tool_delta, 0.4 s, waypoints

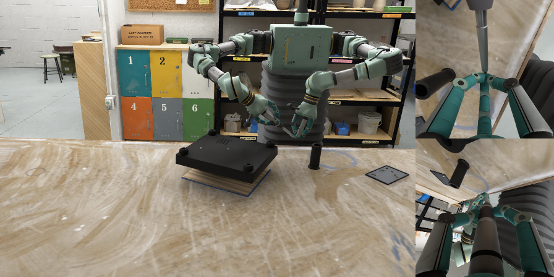R 281 457 1342, 75 61 26, -25 -10 96, 23, tips 0 -18 145, 21 11 146, -14 8 145. L 396 545 1384, -26 96 -8, -71 -13 69, 0, tips 0 4 146, 4 -1 146, -5 -4 146. Base. Camera 641, 0 38 93, 100 -1 0

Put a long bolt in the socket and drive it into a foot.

R499500503500500500501t500529482i458478467m537484470 L500500500500500500551t500469476i464520462m537523461 B500500500
